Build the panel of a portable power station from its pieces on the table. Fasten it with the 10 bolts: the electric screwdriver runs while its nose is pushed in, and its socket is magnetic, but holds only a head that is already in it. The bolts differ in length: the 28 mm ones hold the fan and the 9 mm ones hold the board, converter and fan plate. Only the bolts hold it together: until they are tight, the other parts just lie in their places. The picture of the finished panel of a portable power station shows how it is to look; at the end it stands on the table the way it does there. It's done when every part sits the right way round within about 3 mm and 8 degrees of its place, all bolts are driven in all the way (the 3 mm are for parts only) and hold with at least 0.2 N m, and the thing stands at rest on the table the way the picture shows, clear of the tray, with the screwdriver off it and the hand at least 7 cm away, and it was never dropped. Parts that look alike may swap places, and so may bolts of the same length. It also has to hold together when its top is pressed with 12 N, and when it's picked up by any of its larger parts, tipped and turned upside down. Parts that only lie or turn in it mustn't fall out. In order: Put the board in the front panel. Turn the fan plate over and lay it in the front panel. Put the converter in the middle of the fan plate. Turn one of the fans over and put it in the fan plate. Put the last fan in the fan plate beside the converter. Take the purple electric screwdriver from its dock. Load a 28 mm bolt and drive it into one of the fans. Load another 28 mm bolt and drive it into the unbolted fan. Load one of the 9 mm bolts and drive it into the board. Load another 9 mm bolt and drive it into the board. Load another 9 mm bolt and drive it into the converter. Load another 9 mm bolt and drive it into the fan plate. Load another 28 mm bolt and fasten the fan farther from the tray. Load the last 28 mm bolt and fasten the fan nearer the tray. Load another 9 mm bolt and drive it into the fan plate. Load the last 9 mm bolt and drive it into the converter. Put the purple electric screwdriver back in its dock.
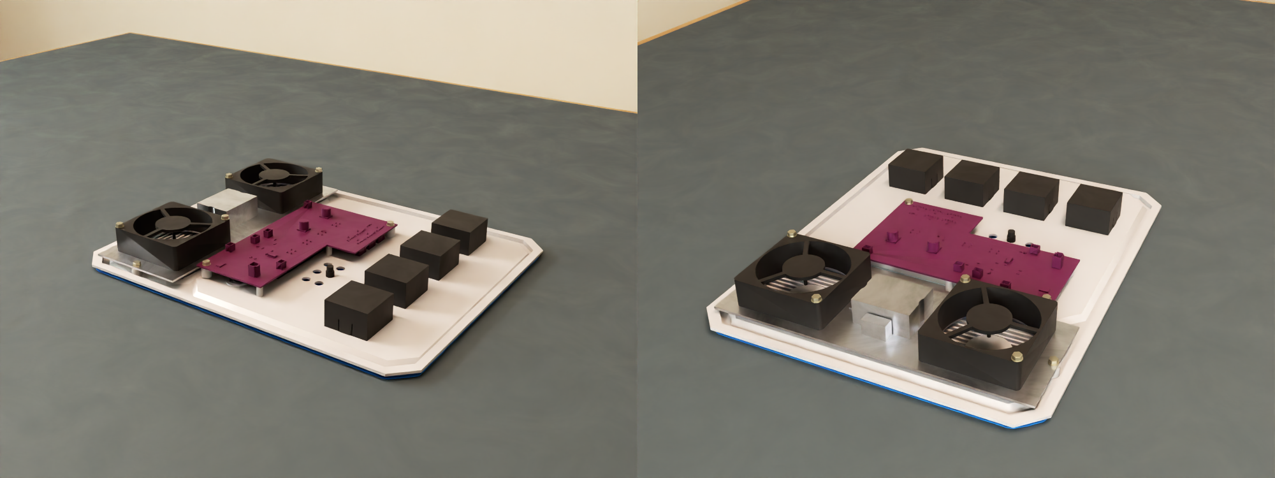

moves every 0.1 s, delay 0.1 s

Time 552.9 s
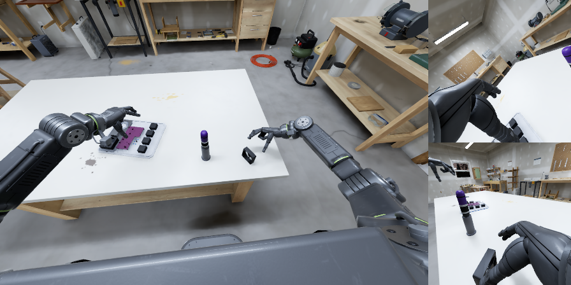C554 R551646354442572461442498581079t512493604i520585606m506585606r491534555l482533550e599597281 L424606347511594532469534411079t512506604i520415606m505415605r492466556l482467550e380584245 E494554

R503523501
R501514500
hold
R500502499500500500500
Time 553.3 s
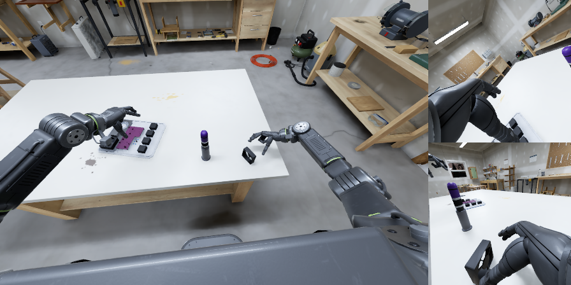C554 R553653355441571461444500583079t512493604i520585606m506585606r491534555l482533550e594600283 L424606347511594532469534411079t512506604i520415606m505415605r492466556l482467550e380584245 E494554

hold
hold
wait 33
R498502498
R493511493
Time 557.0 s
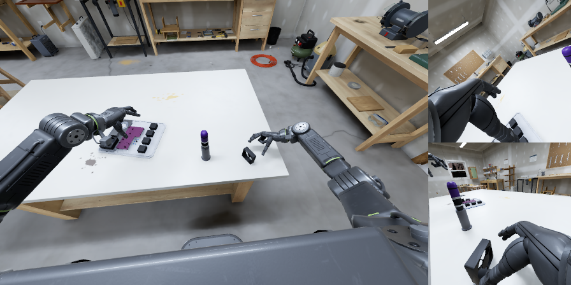C554 R552653355441571461444500583079t512493604i520585606m506585606r491534555l482533550e594600284 L424606347511594532469534411079t512506604i520415606m505415605r492466556l482467550e380584245 E494554

R488519489500499500500
R485523486
R485522486
R487517489
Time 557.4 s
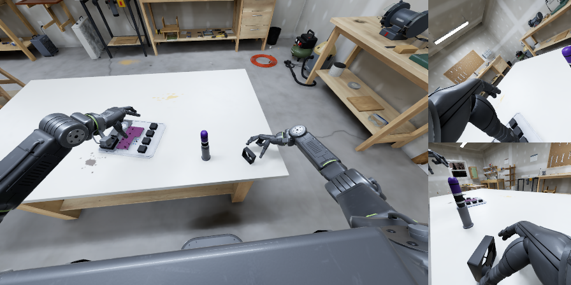C554 R550658353441570460444500583079t512493604i520585606m506585606r491534555l482533550e592602283 L424606347511594532469534411079t512506604i520415606m505415605r492466556l482467550e380584245 E494554

R490511492
R494508494
R495505496
R497503497
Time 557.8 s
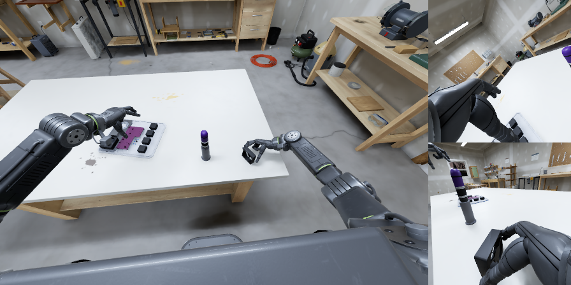C554 R546662350441570460443500582079t512493604i520585606m506585606r491534555l482533550e591604281 L424606347511594532469534411079t512506604i520415606m505415605r492466556l482467550e380584245 E494554

hold
hold
hold
hold
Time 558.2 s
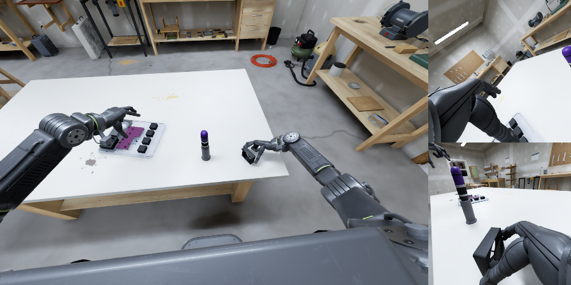C554 R545663349442571460443500582079t512493604i520585606m506585606r491534555l482533550e590605281 L424606347511594532469534411079t512506604i520415606m505415605r492466556l482467550e380584245 E494554

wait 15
Rt500504500i500498500m499497500
Rt500505500
Ri500497500m500496500
Rt500504500i500497500m500496500
Rt500504500i500497500m500496500
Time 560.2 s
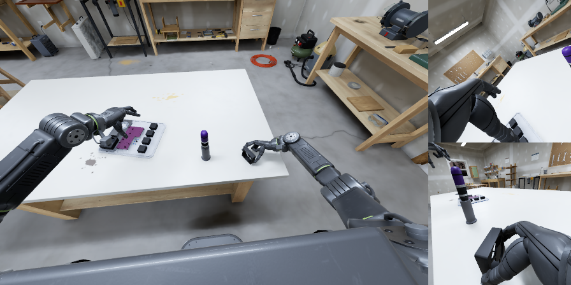C554 R545663349442571460443500582071t513498605i520582606m505581606r491534555l482533550e590605281 L424606347511594532469534411079t512506604i520415606m505415605r492466556l482467550e380584245 E494554

Rt500505500i500497500m500496500
Ri500497500m500496500
Rt500499500m500501500
Rt500503501i500501500m500499500
Rt500509500i500499500m500497499r500500498l500500499
Rt501514500i500497500m500495499l500500498
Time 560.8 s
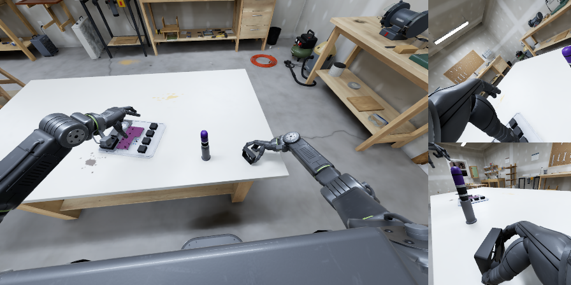C554 R545663349442571460443500582066t513500605i520579606m505579606r491534555l482533550e590605281 L424606347511594532469534411079t512506604i520415606m505415605r492466556l482467550e380584245 E494554

Rt500511500r500500497
Rt500510500i500494501m500493500l501500498
Rr500500498l501500498
Rr500500498
Rr500500498l500500498
Rt501511500r500500498l500500498
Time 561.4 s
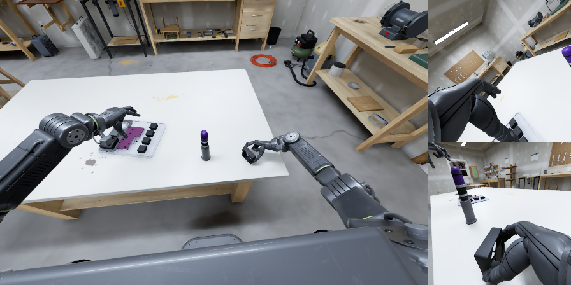C554 R545663349442571460443500582064t512502604i520579606m505578605r492534551l483533546e590605281 L424606347511594532469534411079t512506604i520415606m505415605r492466556l482467550e380584245 E494554

Rr500500498
Rr500501498l500500498
Rr500501498
Rl500501499
Rl500501499
Rr500501499
Rl500501499
hold
Rr500501499
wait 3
Ri499496500
hold
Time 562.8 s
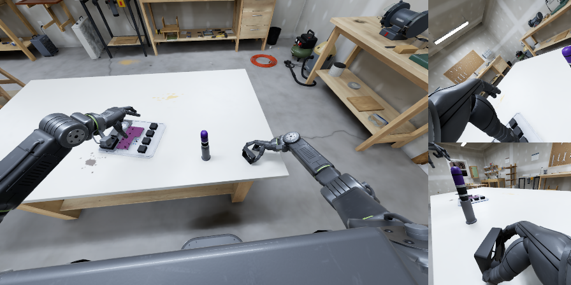C554 R545663349442571460443500582064t513502604i520579606m505578605r492536547l482535543e590605281 L424606347511594532469534411079t512506604i520415606m505415605r492466556l482467550e380584245 E494554

hold
hold
hold
hold
hold
hold
Rt500511500
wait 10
Ri500495501
hold
Rt499511500
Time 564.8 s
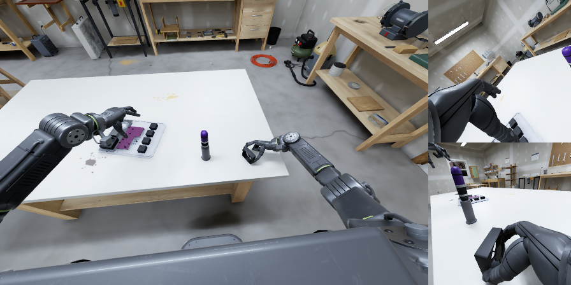C554 R545663349442571460443500582064t513502604i520579606m505578605r492536547l482535543e590605281 L424606347511594532469534411079t512506604i520415606m505415605r492466556l482467550e380584245 E494554

hold
hold
Rt500511500
Rt501511500
hold
Ri500496500
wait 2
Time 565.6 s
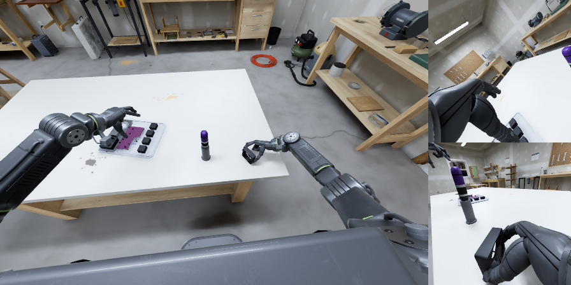C554 R545663349442571460443500582064t512502604i520579606m505578605r492536547l482535543e590605281 L424606347511594532469534411079t512506604i520415606m505415605r492466556l482467550e380584245 E494554

hold
hold
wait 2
R500492499
R500484499e511493498
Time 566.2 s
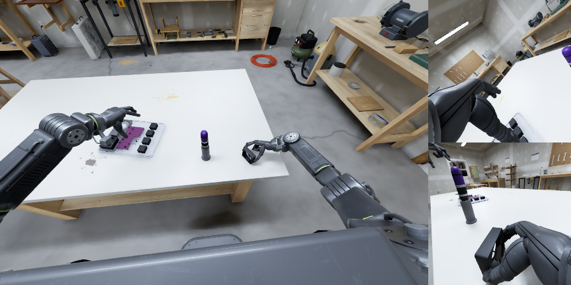C554 R545663349442571460443500582064t512502604i520579605m505579605r492536547l482535543e590605281 L424606347511594532469534411079t512506604i520415606m505415605r492466556l482467550e380584245 E494554

R500471499501500500500
R500460499502499499500
R499457499506497498500
R499460497512493495500
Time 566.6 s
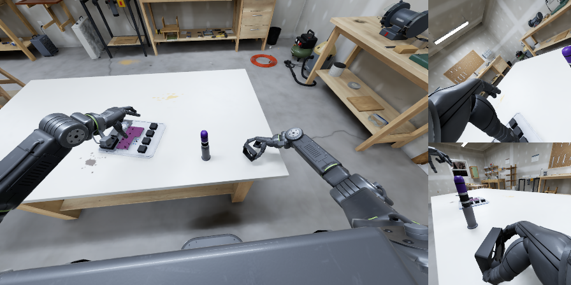C554 R545655349442572461443499582064t512502604i520579605m505579605r492536547l482535543e595602279 L424606347511594532469534411079t512506604i520415606m505415605r492466556l482467550e380584245 E494554

R498472497516491493500
R498484496519489492500
R498493496519489492500
R498498497520489491500
